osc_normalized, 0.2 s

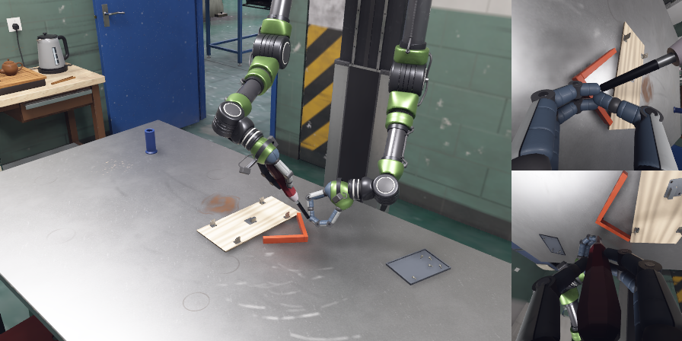R 477 90 194, -41 34 -85, -21 -94 -28, 19, tips 0 -18 145, 12 18 146, -12 17 145. L 409 137 61, 56 -47 -69, 3 -81 58, 0, tips 0 4 129, 12 -4 131, -12 -4 131. Base. Camera 1408 800 836, -67 -59 -46, -67 75 2

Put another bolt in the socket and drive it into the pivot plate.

[-0.002, -0.001, -0.006, 0.000, -0.004, 0.005, 0.94, 0.000, 0.000, 0.000, 0.000, 0.000, 0.000, 0.000, 0.000, 0.000, 0.000, 0.000, 0.000, 0.000, 0.000, 0.000, 1.00, 0.000, -0.024, -0.016, 0.000, 0.016, -0.010, 0.000, 0.028, -0.010, 0.000, 0.000, 0.000]
